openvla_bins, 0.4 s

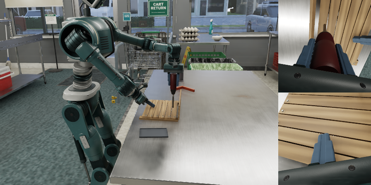R 88 82 1636, 77 53 36, 22 31 -92, 0. L 205 -53 1523, 2 94 33, -96 -7 27, 37. Base. Camera 631, -2 -95 -32

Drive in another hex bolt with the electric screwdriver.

128 128 128 128 128 128 0 118 146 68 130 161 139 0 128 128 128
